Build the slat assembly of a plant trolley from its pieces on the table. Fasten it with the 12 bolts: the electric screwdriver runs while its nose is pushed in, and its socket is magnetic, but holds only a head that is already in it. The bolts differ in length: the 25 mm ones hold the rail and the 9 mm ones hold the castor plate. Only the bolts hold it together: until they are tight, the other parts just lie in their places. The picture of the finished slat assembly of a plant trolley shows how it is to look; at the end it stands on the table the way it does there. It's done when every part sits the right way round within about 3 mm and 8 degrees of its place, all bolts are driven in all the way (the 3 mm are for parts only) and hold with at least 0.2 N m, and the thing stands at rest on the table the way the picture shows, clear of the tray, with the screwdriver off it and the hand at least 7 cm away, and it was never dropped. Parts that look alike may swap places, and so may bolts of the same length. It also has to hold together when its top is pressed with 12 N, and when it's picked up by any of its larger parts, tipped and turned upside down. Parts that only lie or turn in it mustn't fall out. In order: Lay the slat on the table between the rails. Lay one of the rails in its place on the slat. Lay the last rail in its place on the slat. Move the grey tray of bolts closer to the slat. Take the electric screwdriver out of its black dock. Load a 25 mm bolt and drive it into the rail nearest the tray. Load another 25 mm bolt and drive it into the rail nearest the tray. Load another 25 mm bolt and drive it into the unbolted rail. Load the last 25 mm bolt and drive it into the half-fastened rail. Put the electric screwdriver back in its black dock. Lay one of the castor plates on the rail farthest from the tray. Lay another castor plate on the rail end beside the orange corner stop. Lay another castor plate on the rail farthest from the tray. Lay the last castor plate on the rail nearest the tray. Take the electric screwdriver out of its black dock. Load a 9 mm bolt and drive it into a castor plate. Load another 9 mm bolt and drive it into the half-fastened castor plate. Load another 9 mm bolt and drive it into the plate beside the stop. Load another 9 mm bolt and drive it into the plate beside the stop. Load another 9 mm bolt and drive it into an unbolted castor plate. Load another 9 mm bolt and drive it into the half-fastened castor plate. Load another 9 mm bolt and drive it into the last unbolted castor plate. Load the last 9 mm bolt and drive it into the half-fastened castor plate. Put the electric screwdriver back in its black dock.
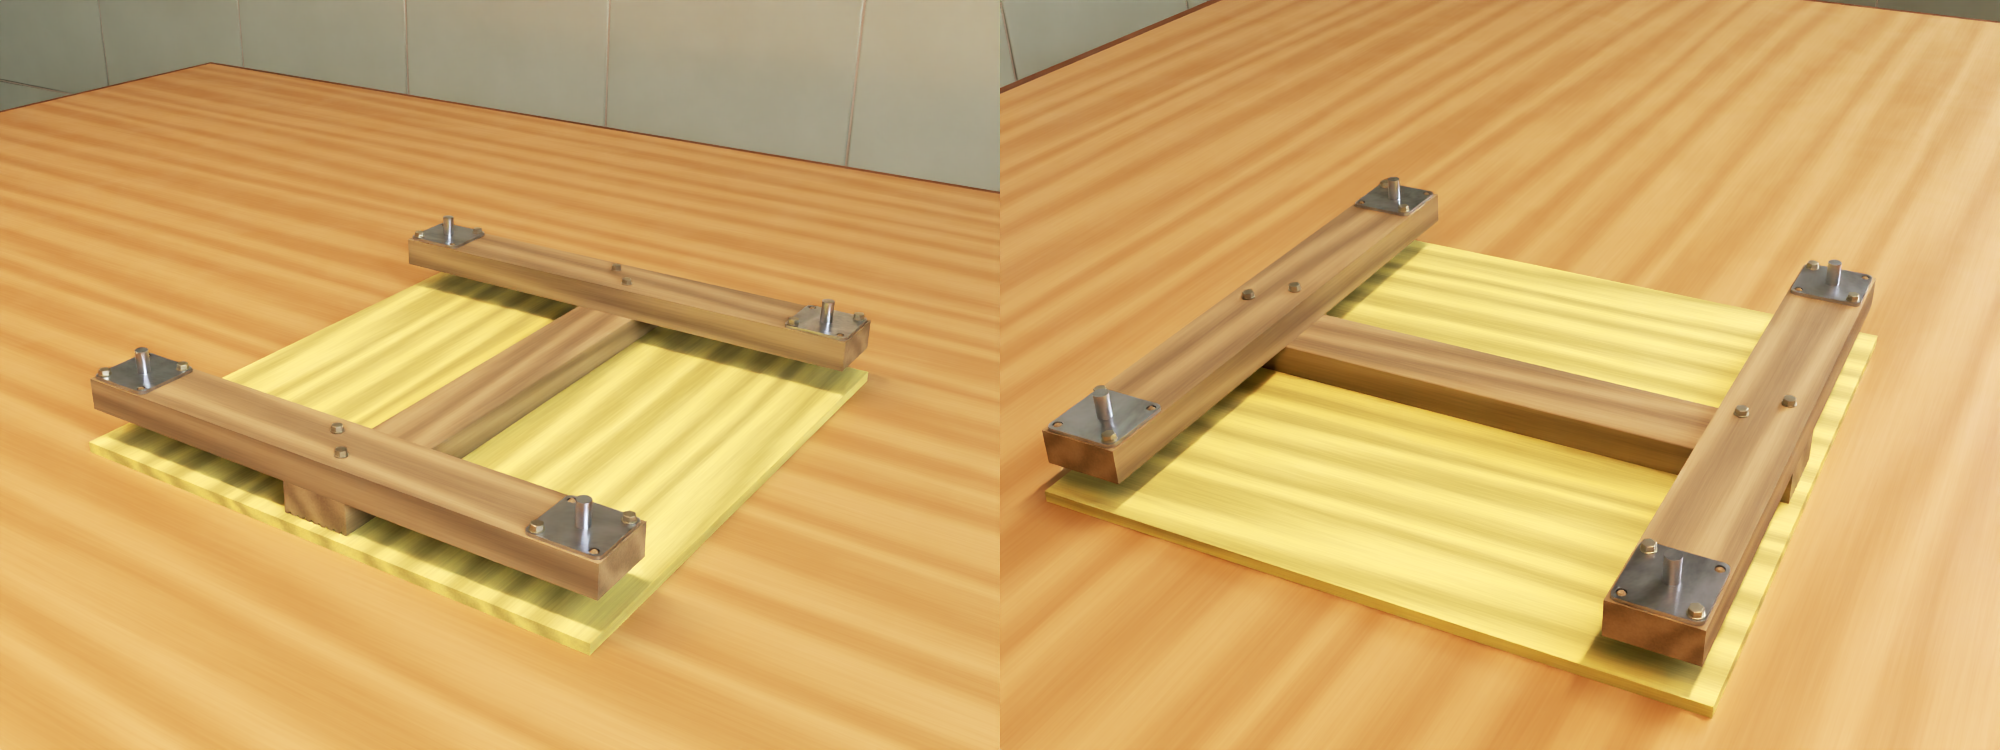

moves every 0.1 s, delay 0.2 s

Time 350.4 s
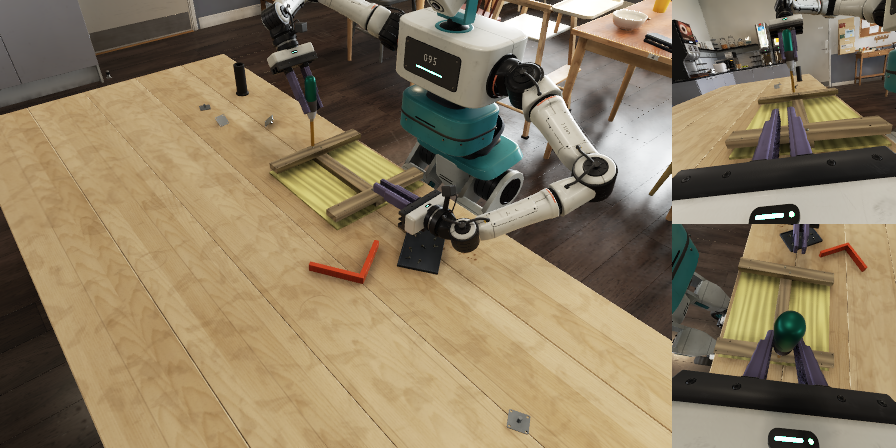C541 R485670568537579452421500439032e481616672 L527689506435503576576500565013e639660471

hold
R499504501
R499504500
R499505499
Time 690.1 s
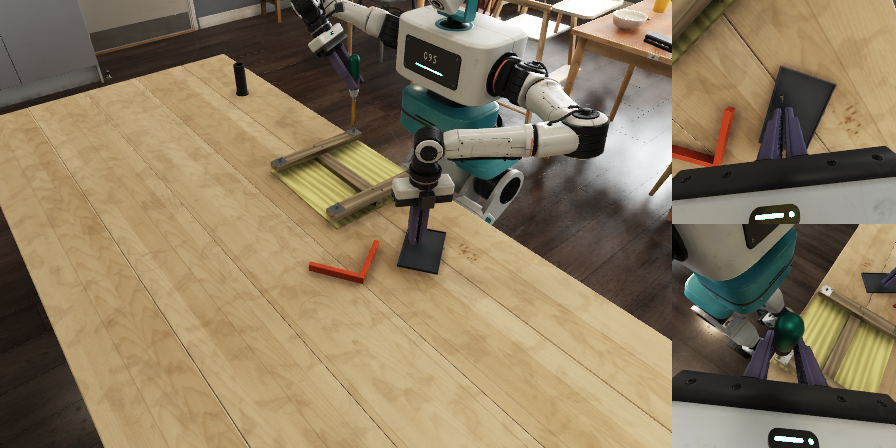C541 R517664595556578472455500411032e486631686 L548707473500600500599500516006e623630467

R500503502 L499507502
R500502501 L500506501
R500501500 L501503501
L501501502
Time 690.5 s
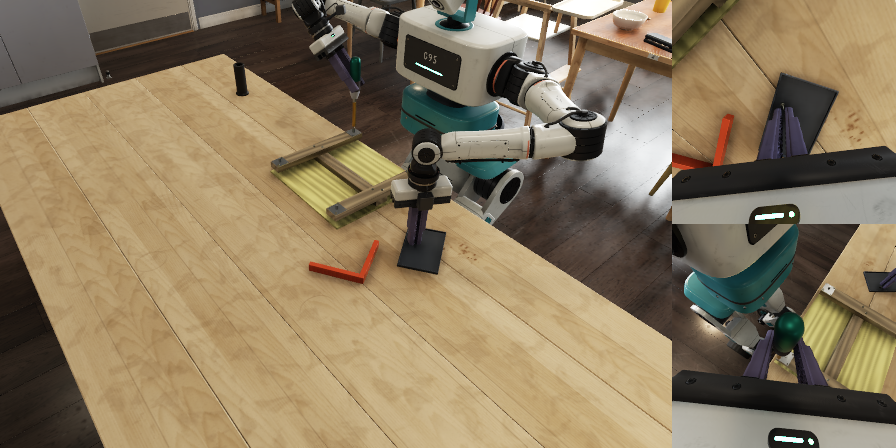C541 R517666595556578471455500411032e486631687 L548710475500600500599500516006e622631467

L501500503
L501501502500500500494
R501501500 L501501501
R502501501
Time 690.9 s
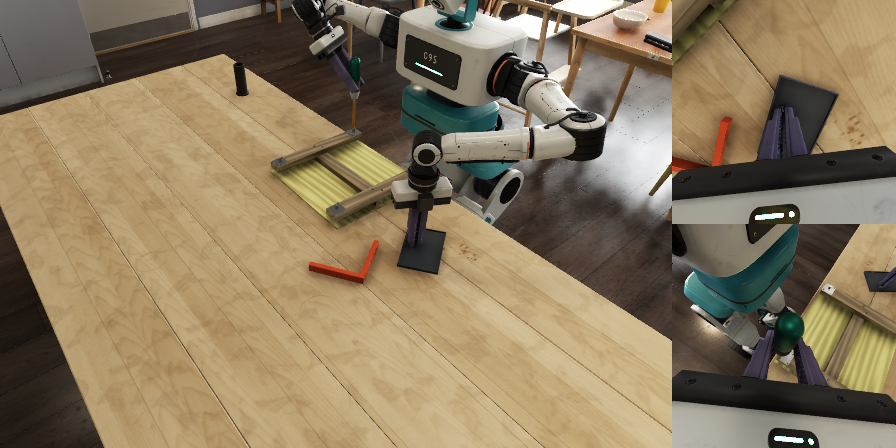C541 R517666595556578472455500411032e486631687 L548711476500600500599500516006e622632467

R501501502
hold
R499502501
R498502500
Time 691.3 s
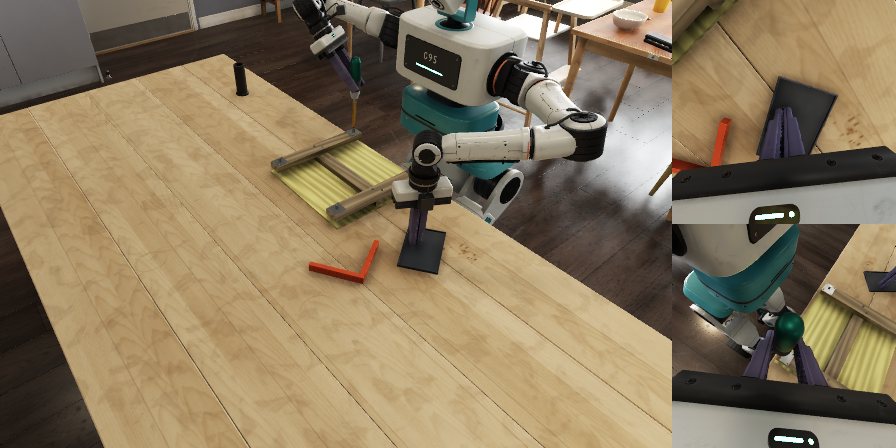C541 R518666596555578471455499411032e487632688 L548711476500600500599500516002e623632467

R498502499
R499502498
R500502499
R501502500
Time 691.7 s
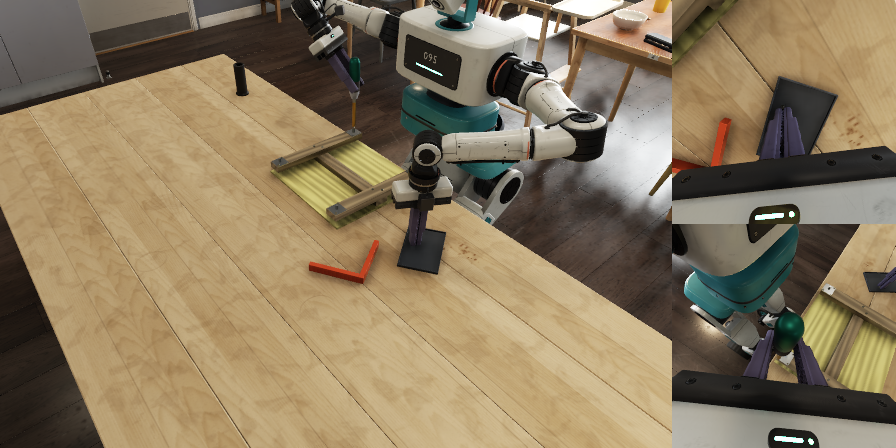C541 R517667595556577471455500411032e486632687 L548711476500600500599500516002e623632467

hold
hold
hold
hold
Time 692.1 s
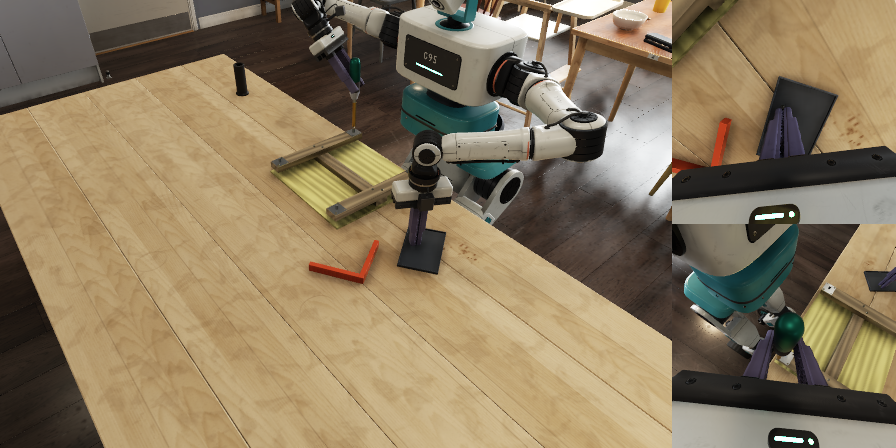C541 R517667595556578472455500411032e486632687 L548711476500600500599500516002e623632467

hold
hold
hold
hold
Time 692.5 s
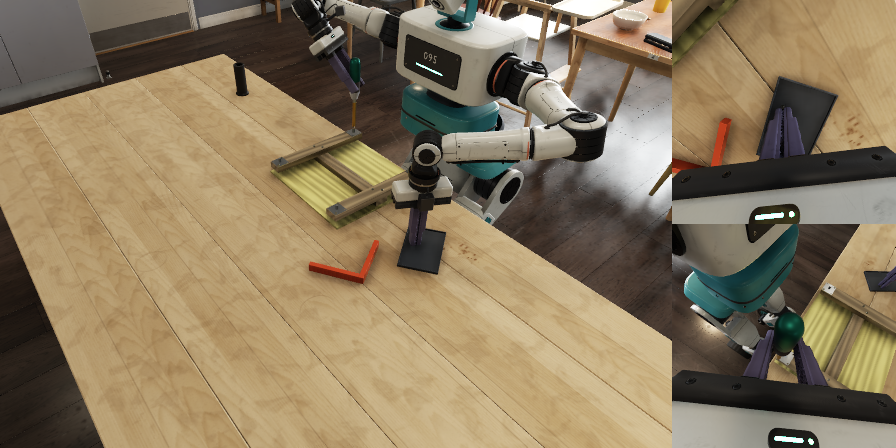C541 R517667595556578472455500411032e486632687 L548711476500600500599500516002e623632467

hold
hold
hold
hold
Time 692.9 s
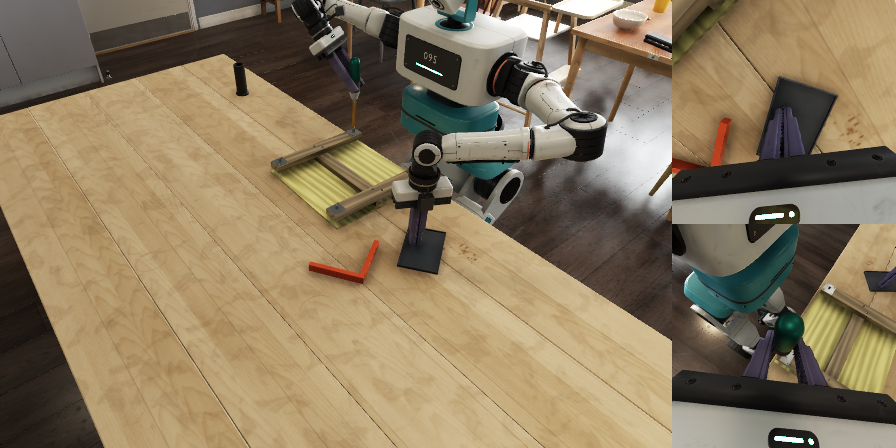C541 R517667595556578472455500411032e486632687 L548711476500600500599500516002e623632467

hold
hold
hold
hold
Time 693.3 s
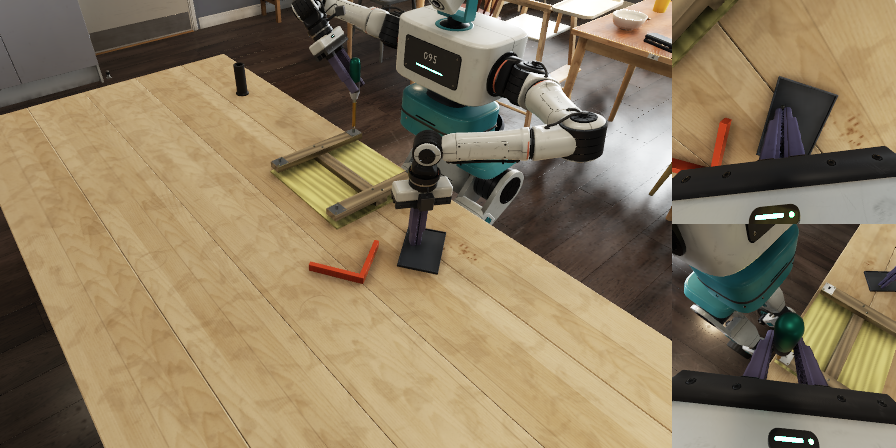C541 R517667595556578472455500411032e486632687 L548711476500600500599500516002e623632467

hold
hold
hold
R500499500
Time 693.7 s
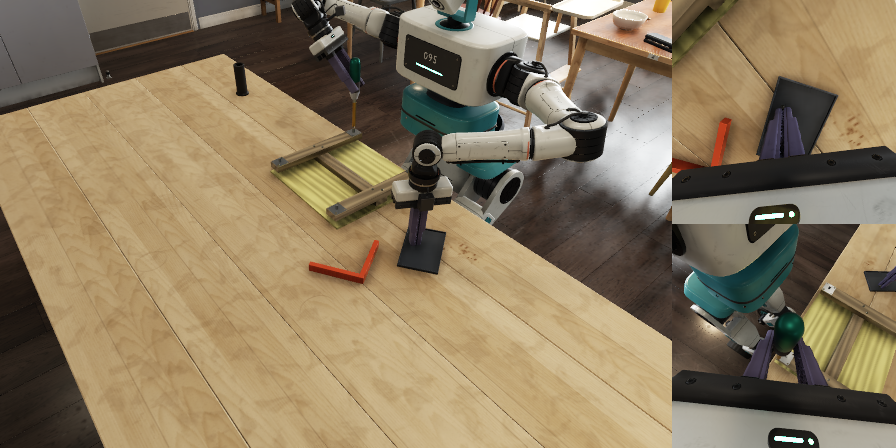C541 R517667595556578472455500411032e486632687 L548711476500600500599500516002e623632467

R500497500
R501498500
hold
R500499500
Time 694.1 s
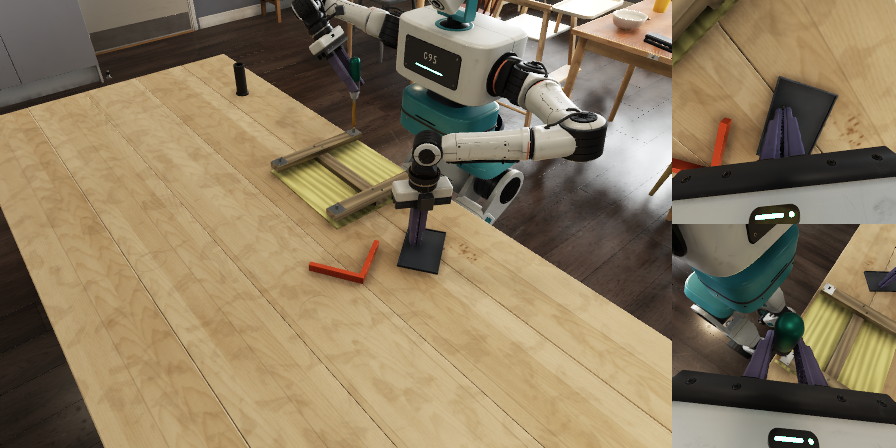C541 R517666595556578472455500411032e486631687 L548711476500600500599500516002e623632467

R499501500
hold
R499500499
R500500498 L500500500
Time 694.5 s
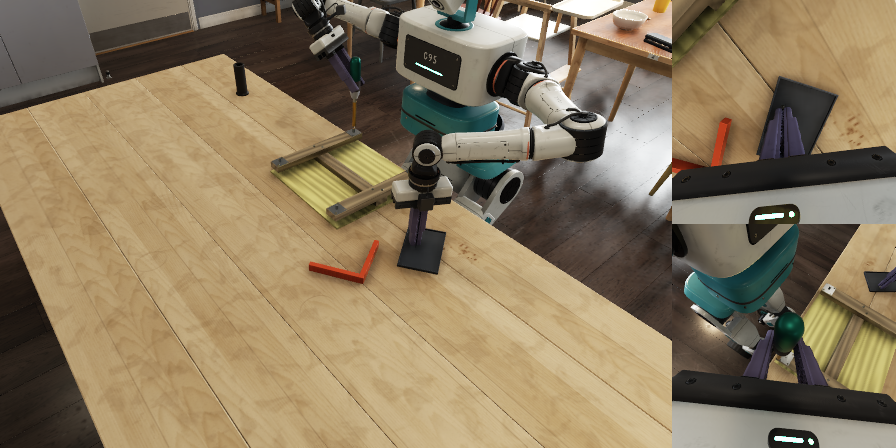C541 R517666595556578472455500411032e486632687 L548711476500600500599500516002e623632467

R502500498
R503501500
hold
R501501502
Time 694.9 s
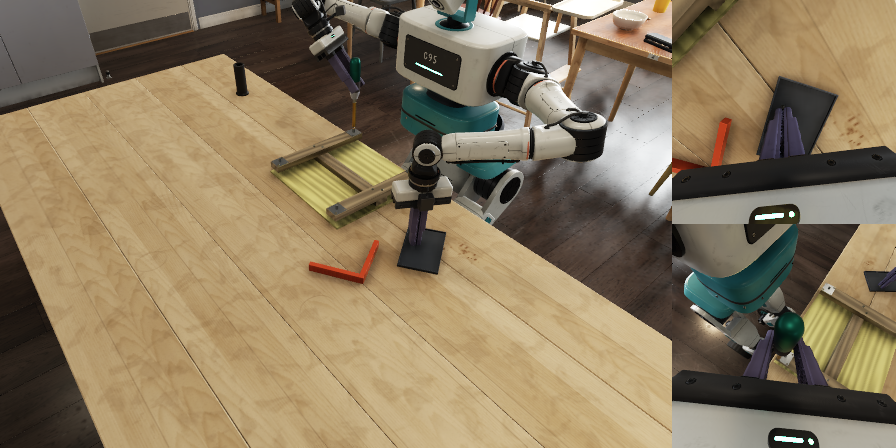C541 R518666595556578472455500411032e486631687 L548711476500600500599500516002e623632467

R501501503
R500501503
R498500501
R498499500
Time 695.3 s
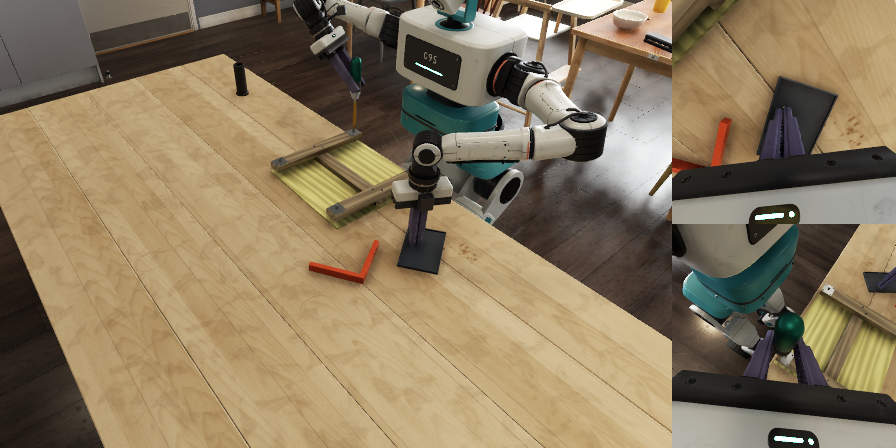C541 R518667596556578471455499411032e487632688 L548711476500600500599500516002e623632467

R498499499
hold
R499500499
R501500499
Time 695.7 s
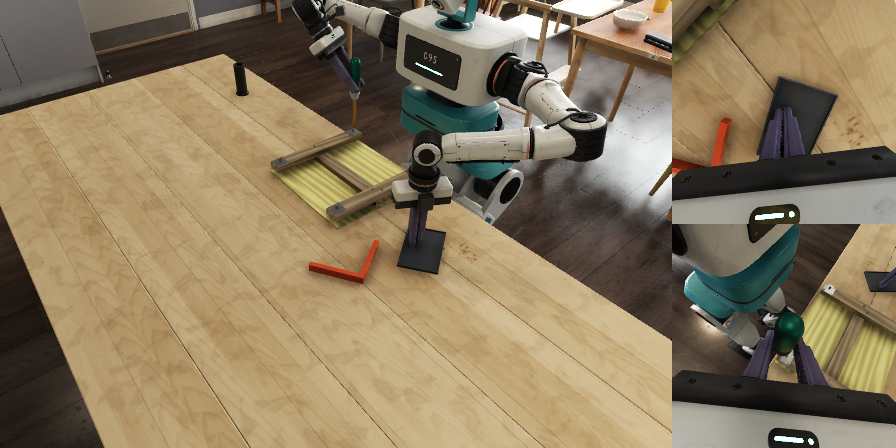C541 R517667596556578471455500411032e486632687 L548711476500600500599500516002e623632467

R502500500
hold
hold
hold
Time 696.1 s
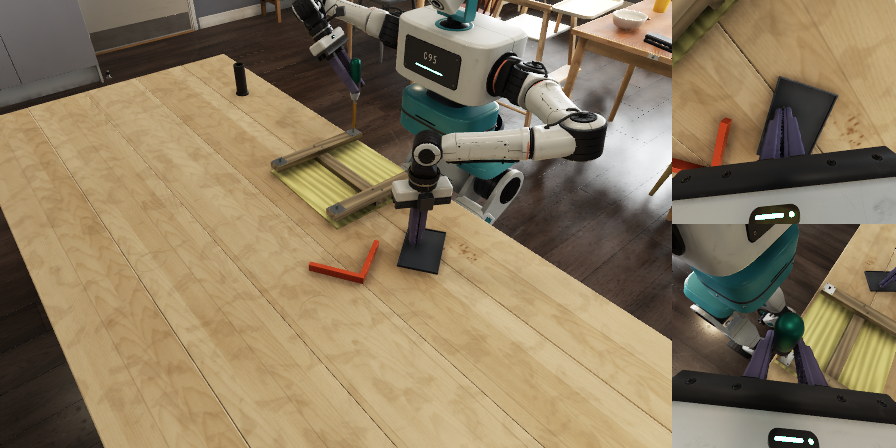C541 R518667595556578472455500411032e486632687 L548711476500600500599500516002e623632467

hold
hold
hold
hold
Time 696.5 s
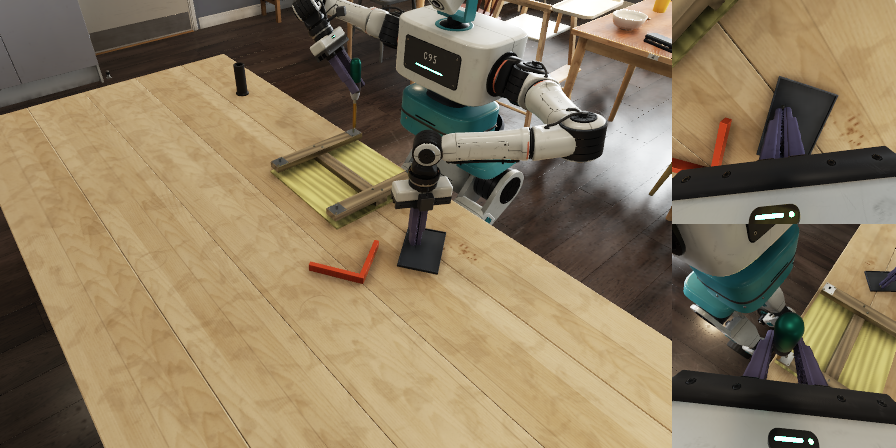C541 R518667595556578472455500411032e486632687 L548711476500600500599500516002e623632467

R500500500 L499498501501499500500
R499502500 L499495502502499501500
R499503500 L496490505505497505500
R500503500 L492485511511494509500
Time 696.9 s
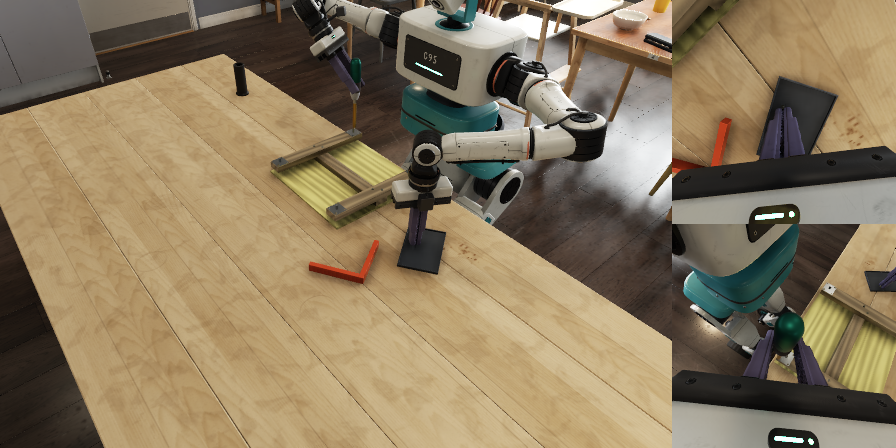C541 R518667595556578471455500411032e486632687 L548710476500600501599500516002e622632467

R500504501 L487484518518492513500
R500505501 L483484524523490516500
R499504500 L480484528527488518500
R499504499 L479485529529488517500
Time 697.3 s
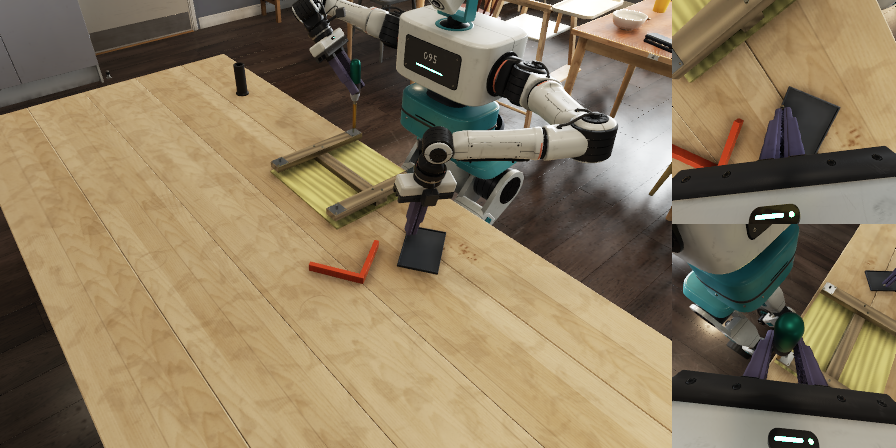C541 R518668595556578471455500411032e486632688 L545705481487598516596509525002e629633467

L479485528530489516500e518512504
R500503499 L478483529530490516500
R501503499 L478484529531491515500
R502504499 L479485527532493514500
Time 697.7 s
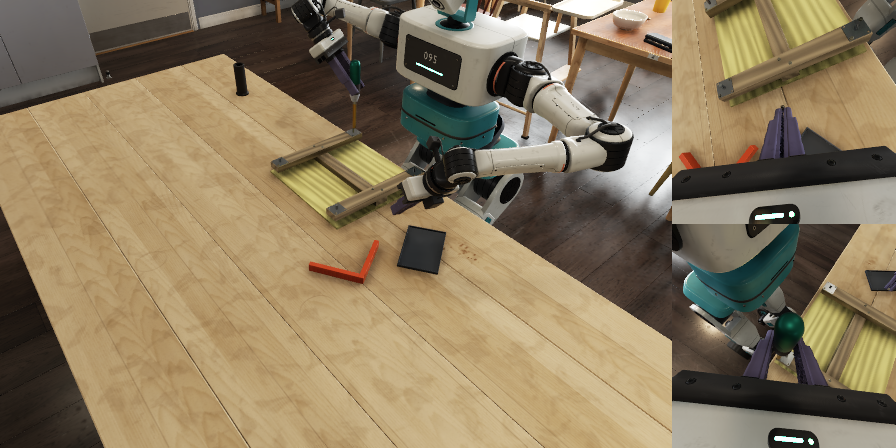C541 R517668595556577472455500411032e486632687 L535696495455572553585516550002e640640469

R502504500 L480488524530494512500
R501503501 L482492521525495510500
R500503502 L486496516518497507500
R499503502 L491499510511498504500
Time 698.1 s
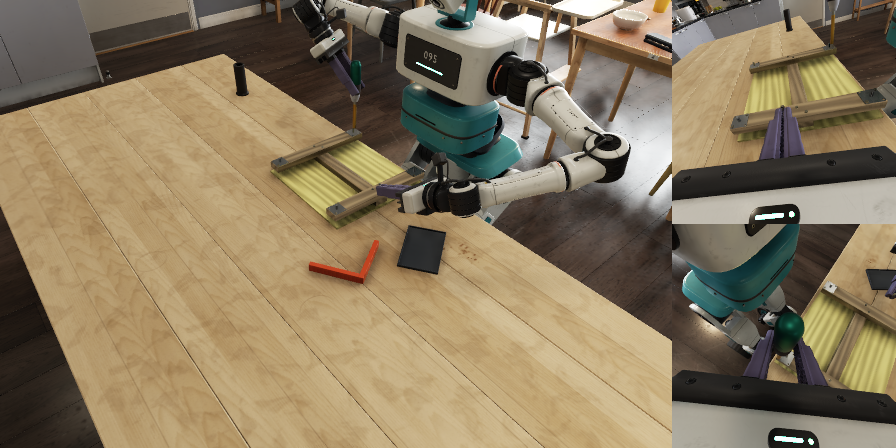C541 R518669595556578472455500411032e486632687 L527691506440537571578507562002e639647469

R499503502 L496500506505499502500
R499504501
R499504501 L500500501
R498504500
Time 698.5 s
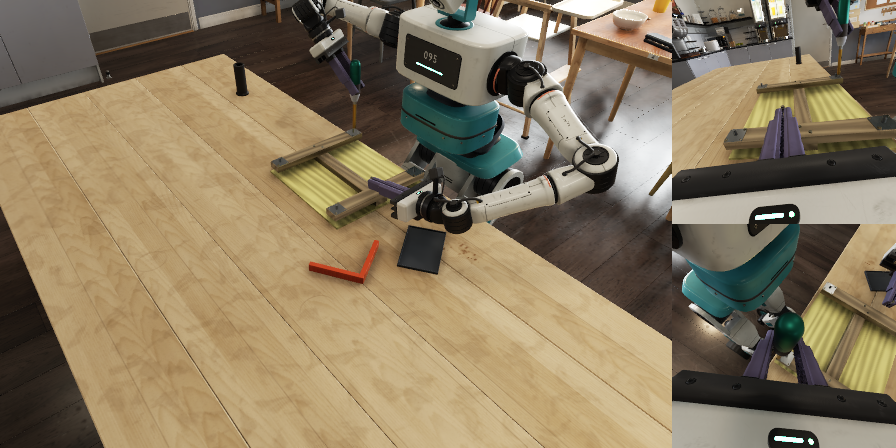C541 R517669596556577471455499411032e487632688 L523690510435518574575500566002e637653469

R499504500
R501504499
hold
R501504501
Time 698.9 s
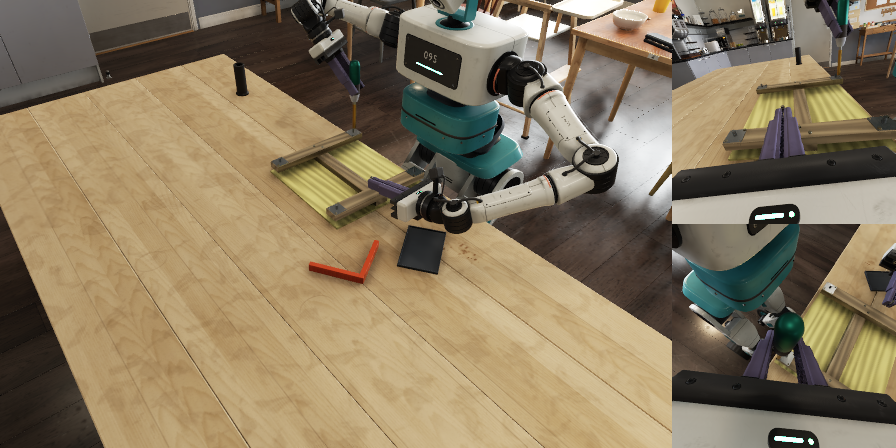C541 R517669596557577471455500411032e487632688 L523690511435518574575500566002e637653469

hold
hold
hold
hold
